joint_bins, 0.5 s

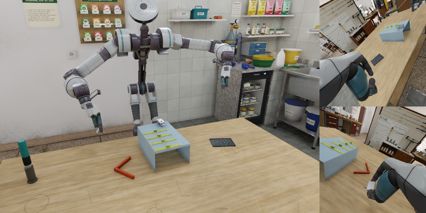R joints 38 58 -22 90 66 -49 5, 745 -482 167, 11 18 -98, 98 11 13, 14, tips 22 33 153, 23 79 155, 9 56 78. L joints 51 82 -41 110 85 -51 -6, 615 451 275, 0 0 -100, -87 50 0, 1, tips 24 -43 133, 27 -74 135, 9 -54 92. Torso joints 530. Base. Camera 1939 -520 752, -88 31 -37, 33 94 -1

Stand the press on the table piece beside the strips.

161 115 102 139 127 92 82 0 128 128 128 128 128 128 128 128 128 128 128 128 128 128 128 128 2 128 128 128 128 128 128 128 128 128 128 128 128 128
